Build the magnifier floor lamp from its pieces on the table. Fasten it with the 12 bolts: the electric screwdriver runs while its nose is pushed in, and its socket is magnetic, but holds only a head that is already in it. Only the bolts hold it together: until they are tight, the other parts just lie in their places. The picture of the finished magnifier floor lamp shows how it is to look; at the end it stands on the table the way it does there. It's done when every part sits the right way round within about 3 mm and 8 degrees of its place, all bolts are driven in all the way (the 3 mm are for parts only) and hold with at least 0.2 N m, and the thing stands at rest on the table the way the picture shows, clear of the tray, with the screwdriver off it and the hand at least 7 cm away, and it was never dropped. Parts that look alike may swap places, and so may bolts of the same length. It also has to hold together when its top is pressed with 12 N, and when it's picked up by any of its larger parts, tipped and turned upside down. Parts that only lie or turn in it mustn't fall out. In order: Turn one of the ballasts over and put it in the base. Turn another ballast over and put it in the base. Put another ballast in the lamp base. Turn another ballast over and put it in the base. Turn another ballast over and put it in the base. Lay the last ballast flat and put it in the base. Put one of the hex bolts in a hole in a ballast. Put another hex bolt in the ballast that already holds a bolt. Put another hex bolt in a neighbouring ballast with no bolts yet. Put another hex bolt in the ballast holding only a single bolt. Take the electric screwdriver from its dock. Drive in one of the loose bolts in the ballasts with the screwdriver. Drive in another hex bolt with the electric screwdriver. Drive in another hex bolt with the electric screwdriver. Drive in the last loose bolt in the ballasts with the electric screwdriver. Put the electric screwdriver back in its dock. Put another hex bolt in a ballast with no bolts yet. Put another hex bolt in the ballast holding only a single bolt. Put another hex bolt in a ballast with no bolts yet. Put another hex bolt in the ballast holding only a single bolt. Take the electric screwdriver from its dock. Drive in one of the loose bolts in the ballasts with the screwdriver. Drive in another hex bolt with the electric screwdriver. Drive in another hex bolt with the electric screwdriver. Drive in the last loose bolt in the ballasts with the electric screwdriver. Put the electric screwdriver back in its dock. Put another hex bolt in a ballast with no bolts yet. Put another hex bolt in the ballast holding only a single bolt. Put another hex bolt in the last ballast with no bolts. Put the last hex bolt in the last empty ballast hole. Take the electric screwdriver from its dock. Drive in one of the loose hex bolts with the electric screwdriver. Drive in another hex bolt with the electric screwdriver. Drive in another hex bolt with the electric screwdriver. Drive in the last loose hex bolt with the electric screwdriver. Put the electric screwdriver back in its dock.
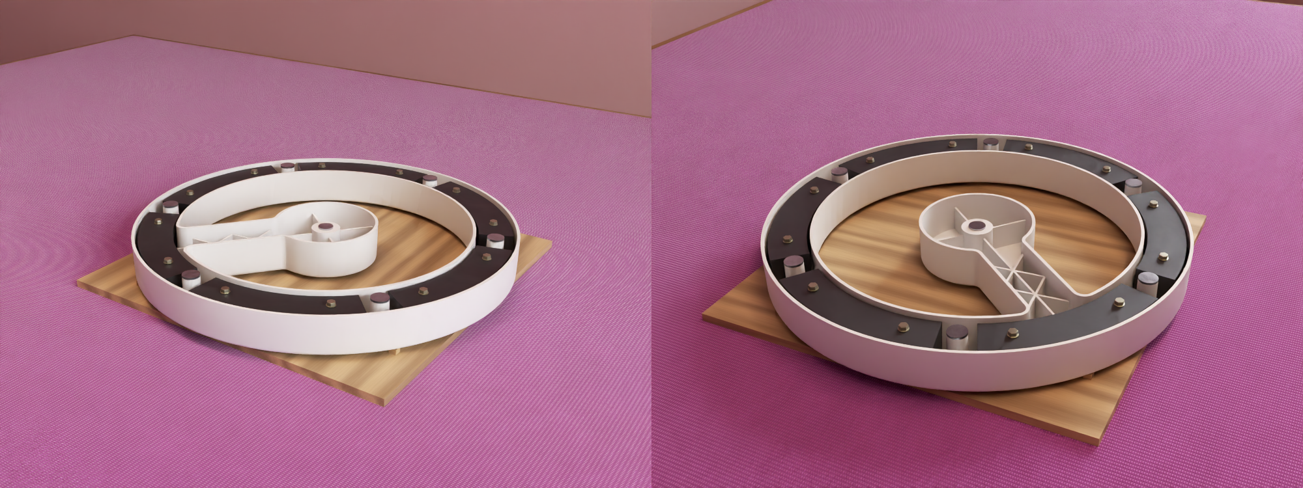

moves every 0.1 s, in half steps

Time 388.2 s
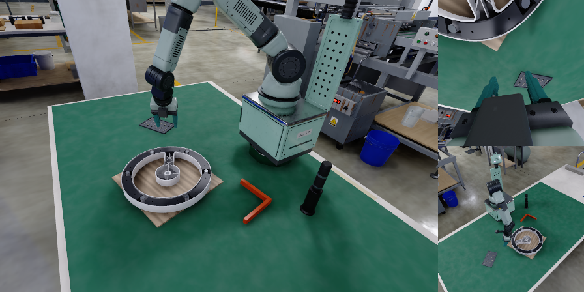C536 R455627465501595530400500501063e493499462

R428500570517534500500
R428502570517534500504
R431506568518534498500
R434510565518532496500
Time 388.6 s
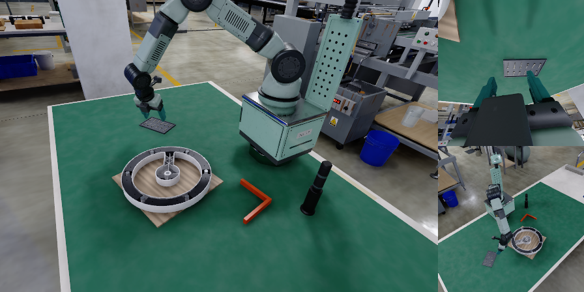C536 R440628479512591541404500527067e486510465

R444514556514528497500
R455514548511524498503
R469510533509516499500
R481506517504508499500
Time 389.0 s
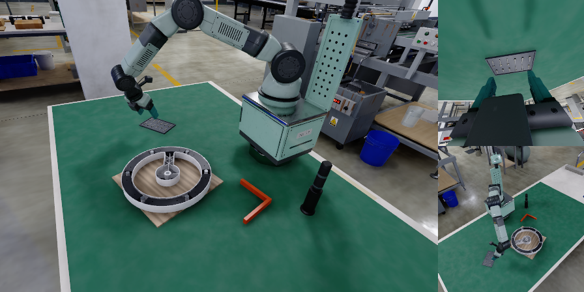C536 R432630488520587545409500541070e480523467

R491504507503504499500
hold
R500500500
hold
